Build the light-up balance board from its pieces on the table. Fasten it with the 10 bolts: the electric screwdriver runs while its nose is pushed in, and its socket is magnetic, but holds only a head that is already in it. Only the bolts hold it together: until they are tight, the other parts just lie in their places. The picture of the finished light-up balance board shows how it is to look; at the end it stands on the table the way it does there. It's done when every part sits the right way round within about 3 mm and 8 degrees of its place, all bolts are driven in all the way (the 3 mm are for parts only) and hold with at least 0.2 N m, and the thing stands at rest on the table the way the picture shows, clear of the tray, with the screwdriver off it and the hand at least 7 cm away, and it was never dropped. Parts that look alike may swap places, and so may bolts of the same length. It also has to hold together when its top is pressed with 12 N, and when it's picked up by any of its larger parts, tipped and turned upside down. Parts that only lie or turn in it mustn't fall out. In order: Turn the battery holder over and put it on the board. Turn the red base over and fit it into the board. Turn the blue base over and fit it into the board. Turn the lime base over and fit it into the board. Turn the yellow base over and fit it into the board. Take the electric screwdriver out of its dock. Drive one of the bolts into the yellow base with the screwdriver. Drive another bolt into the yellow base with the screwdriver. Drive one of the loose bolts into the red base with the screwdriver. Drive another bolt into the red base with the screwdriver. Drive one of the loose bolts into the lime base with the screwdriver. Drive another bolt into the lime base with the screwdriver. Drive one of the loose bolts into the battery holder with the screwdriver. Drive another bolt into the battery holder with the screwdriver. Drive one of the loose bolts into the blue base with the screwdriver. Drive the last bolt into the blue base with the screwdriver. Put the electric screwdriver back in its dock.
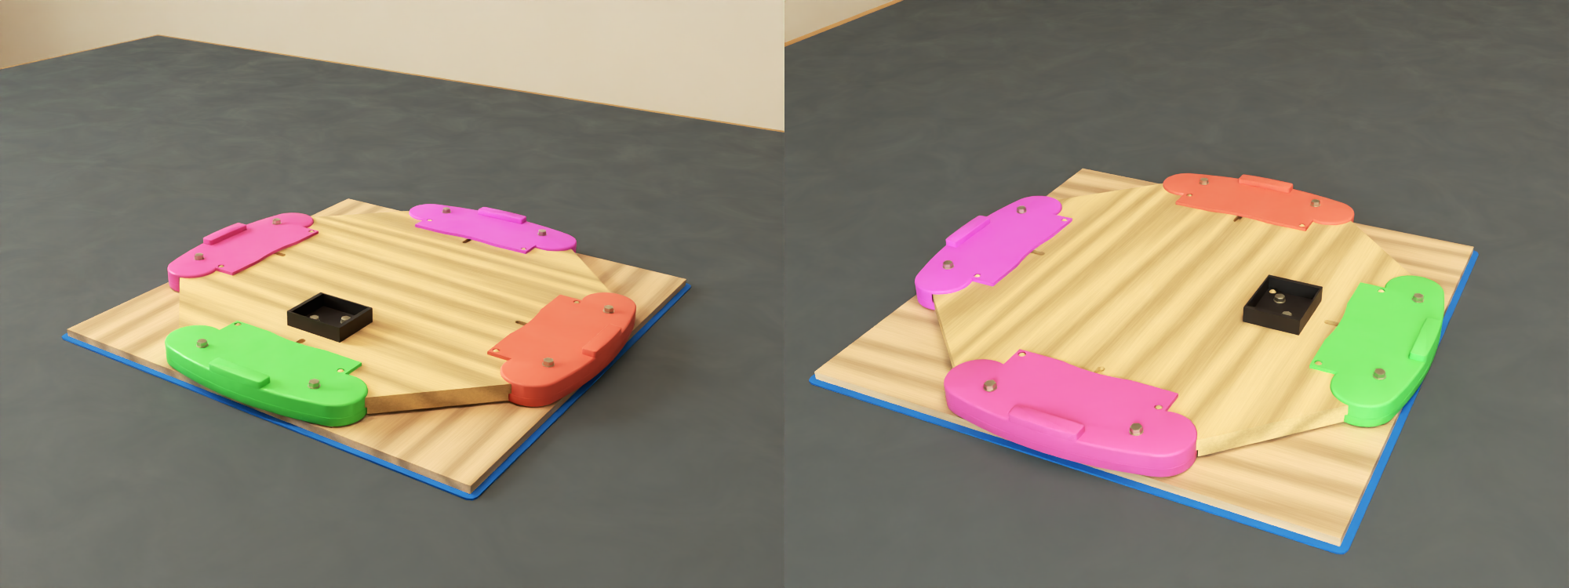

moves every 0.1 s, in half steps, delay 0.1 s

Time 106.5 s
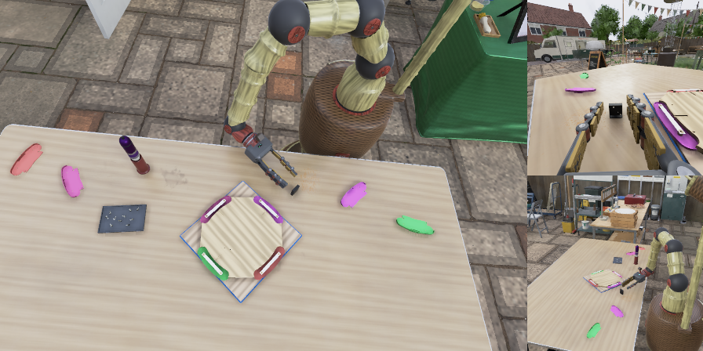C563 R539724361571520433431500427048e527612420

R504516499
R506508499
hold
hold
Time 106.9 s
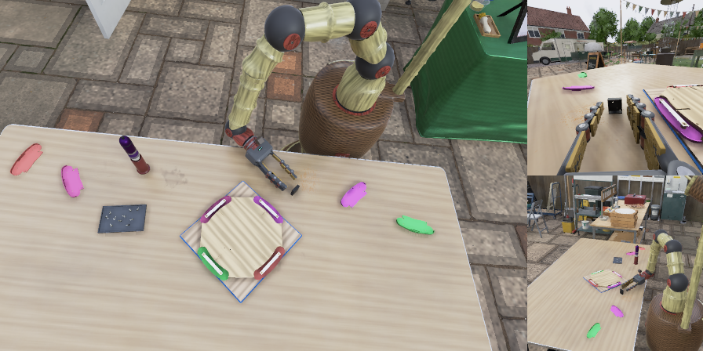C563 R540728360571519432431501428048e525617419

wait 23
R502498501
R504498501
R508500498
R511502493
R514504490
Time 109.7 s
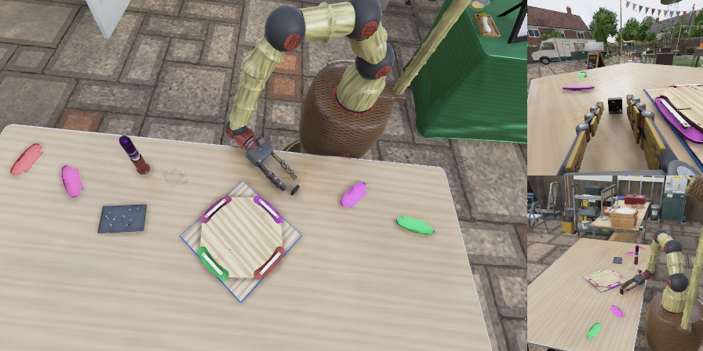C563 R540728360571519432431501428048e525617419

R517504487
R517504487
R512502491
R507500496
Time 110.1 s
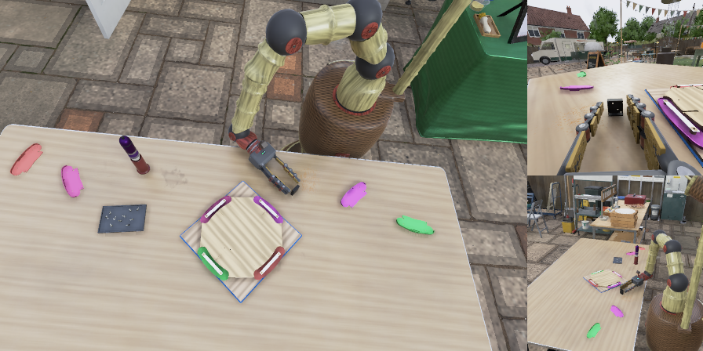C563 R544730357571519432431501428048e526618416

R504498499
hold
R502496501500500500474
hold
hold
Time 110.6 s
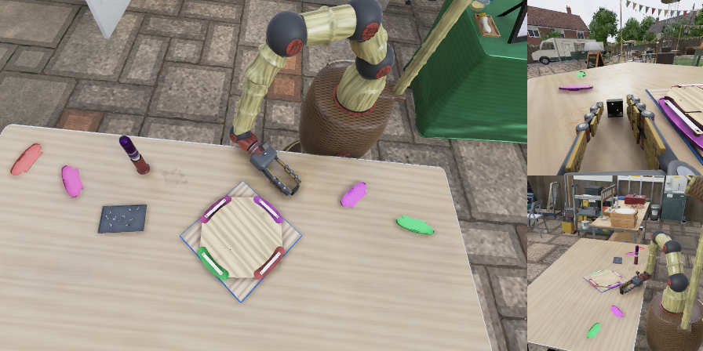C563 R544730356571519432431501428048e526618415

hold
hold
hold
hold
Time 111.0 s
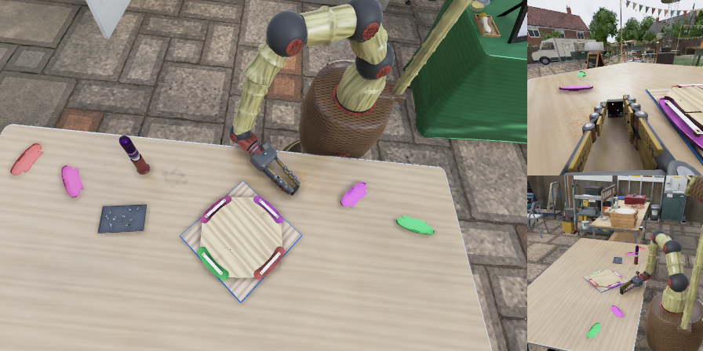C563 R544730356571519432431501428033e526618415

hold
hold
hold
hold
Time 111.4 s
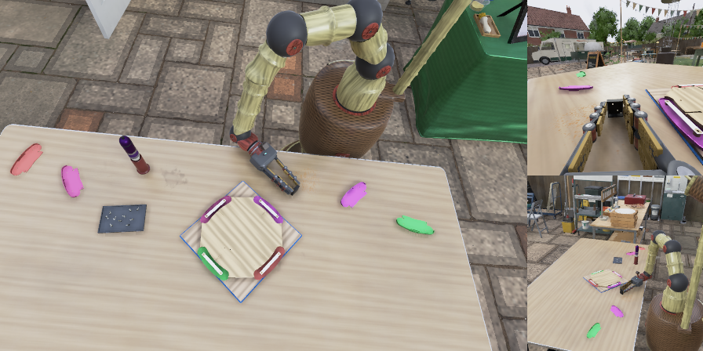C563 R544730356571519432431501428032e526618415

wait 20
R502492501
R502484501
R500470500
R499458496500498502500
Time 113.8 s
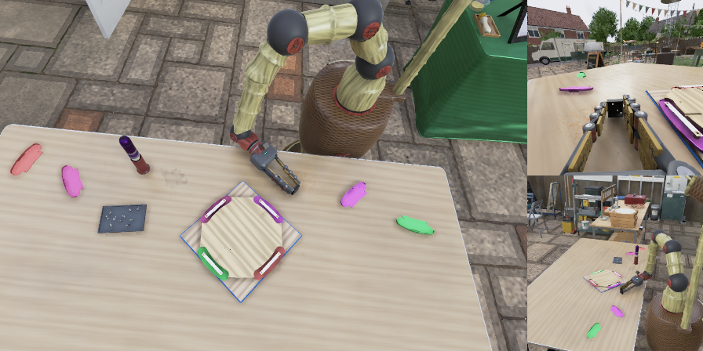C563 R544728356571519432431501428032e527617416

R496454491504494501500
R490454486511488501500
R480464478517484502500
R471476468522480505500
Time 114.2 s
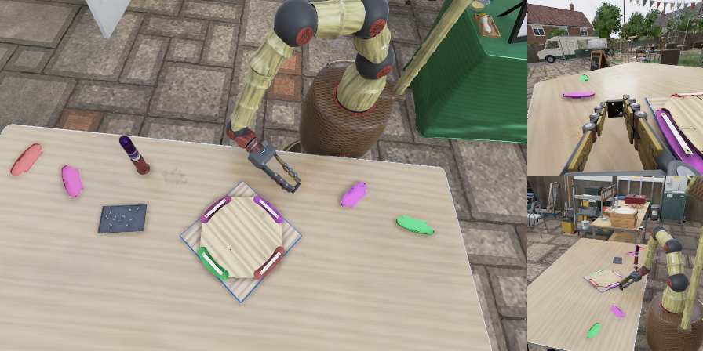C563 R542719353575525439436506423032e531607413

R468488463524478506500
R466490463525478510500
R467492465528480512500
R466490463528480514500
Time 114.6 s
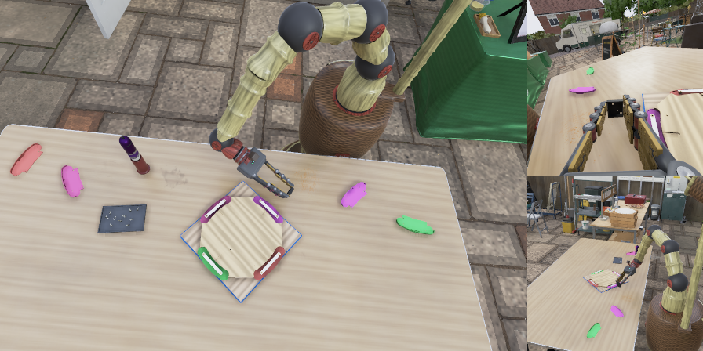C563 R535717346581538456447516417032e532606407

R468492461527482516500
R468490461527484518500
R468490463526486520500
R468492463526486522500
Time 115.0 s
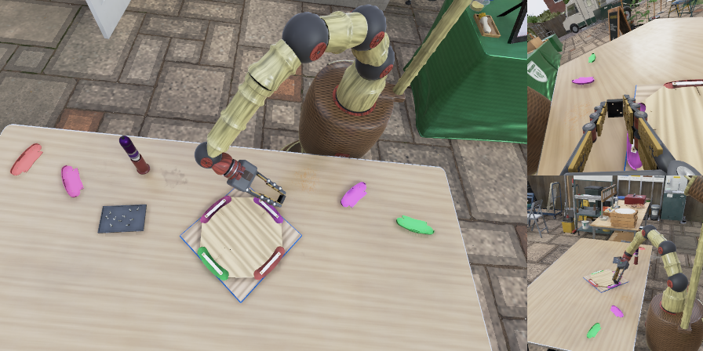C563 R527716337580556479457530415032e535606396

R468492461524488523500
R468494461523490525500
R468494463521492528500
R467496465522494530500
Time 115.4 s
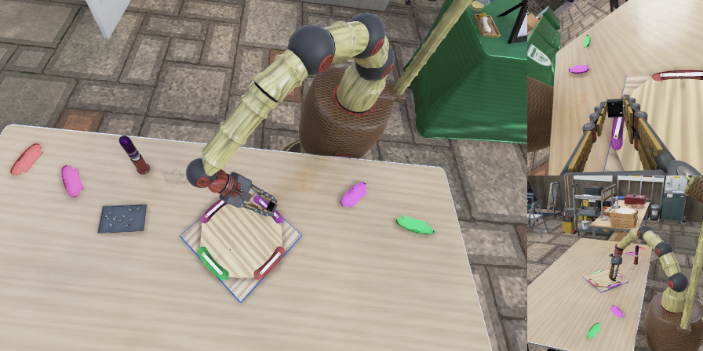C563 R519716328570572496457537418032e539608387

R466496461520494530500
R465498459518496531500
R465498459515498533500
R466498461513498534500
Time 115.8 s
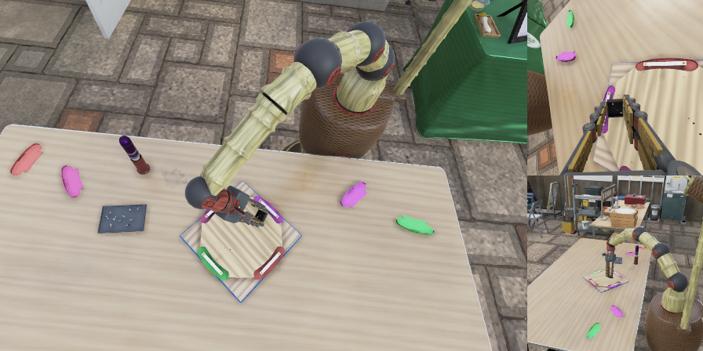C563 R512716320555583508452539421032e541610381

R468496461511500534500
R466498463509500537500
R464500462507502537500
R464500462505502536500
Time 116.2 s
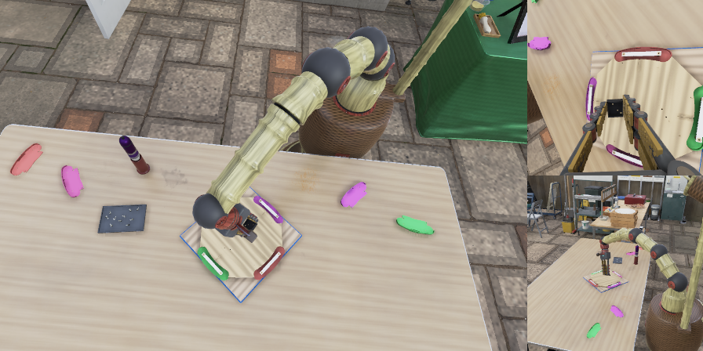C563 R505716312533593516443533424032e546611375

R463500460501504537500
R465500459499504537500
R465500459497504538500
R468504461497506536500
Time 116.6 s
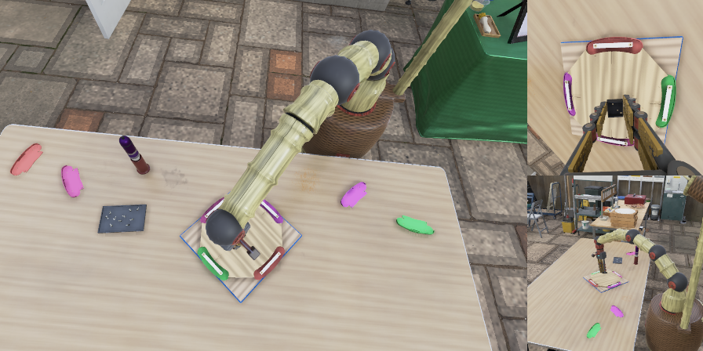C563 R495717302505598517433516427032e552612369

R471512466495506530500
R479520474494502524500
R486528485496500517500
R495530495496500509500
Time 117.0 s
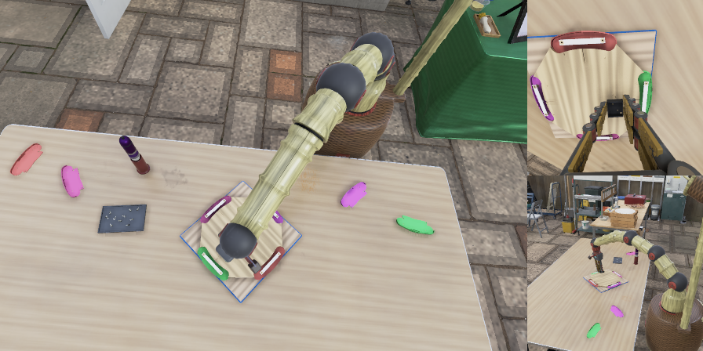C563 R490721295488598514430501429032e555614366

R500528502499500504500
R503516503
R504506501
hold
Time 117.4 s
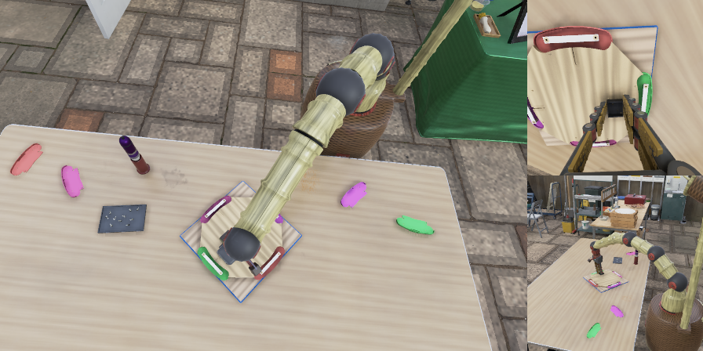C563 R490726295486598514430500429032e555615366

hold
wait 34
R503498503
R503500505
R501500506
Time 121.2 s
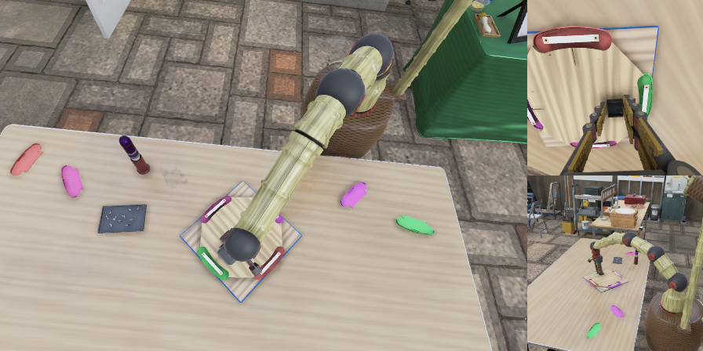C563 R490727295486598514430500429032e555616365

R501500504
R502500501
R502500501500502500500
R502500501
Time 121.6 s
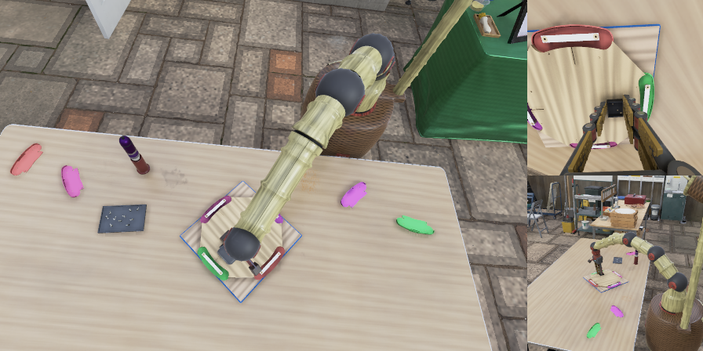C563 R490727295486598514430500429032e555616365

hold
R503500503
hold
R503502503
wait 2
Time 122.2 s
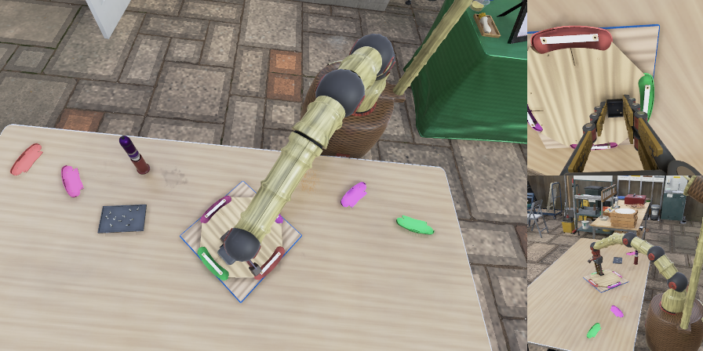C563 R490728295486598514429500429032e555616365

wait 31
R501500504500500500514
R501500504500500500506
hold
hold
hold
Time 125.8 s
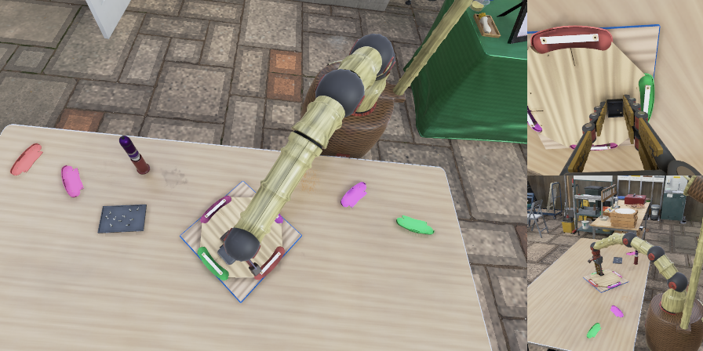C563 R490728295486598514429500429041e554617365

hold
hold
hold
hold
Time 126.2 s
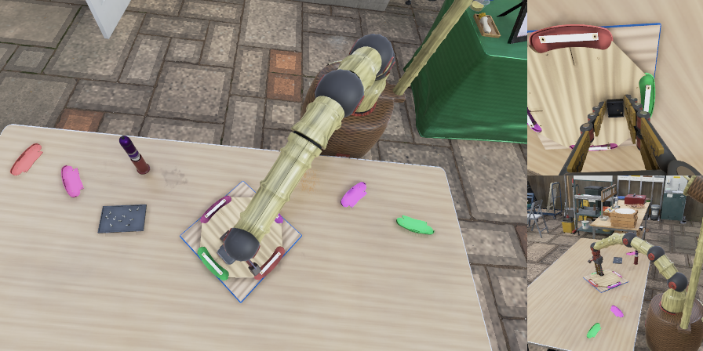C563 R490728295486598514429500429038e554616365

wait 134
R502490501
R504482501
R511470501500498500500
R519462503500494500476
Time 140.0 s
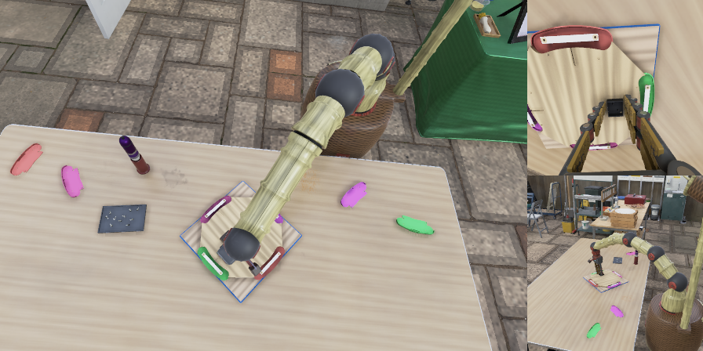C563 R490727295486598514429500429038e555615366

R536460512500488498500
R553464524501482496500
R571472536501476496500
R585480545502470493500
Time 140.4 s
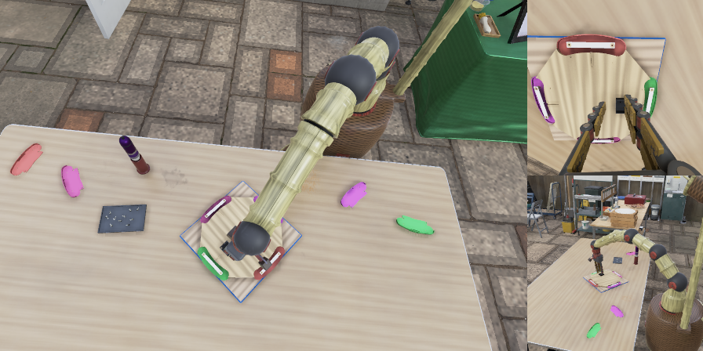C563 R499720298486598512437501422038e562603371

R597488550502466493500
R597492552502464493500
R598492554502464493500
R595492557504464493500
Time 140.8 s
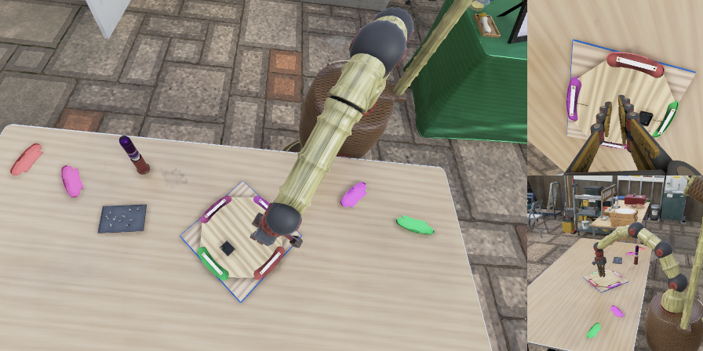C563 R516718307487599510456503410015e570592377

R594494555504464493500
R595496551502464493500
R596494548502464493500
R595494551504464493500
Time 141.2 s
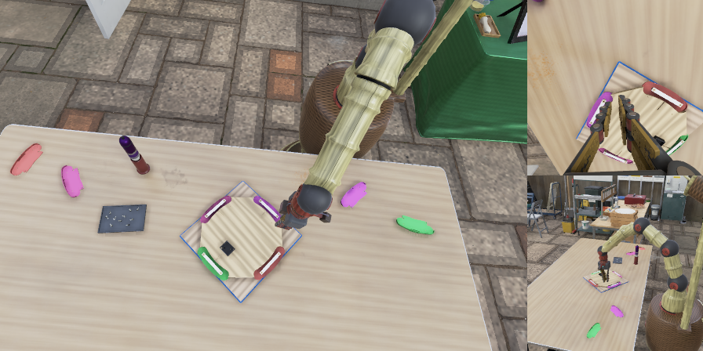C563 R536717318488599508481506402014e580581385

R595496551504464493500
R593500551502466493500
R593500551502466493500
R594502553502466493500
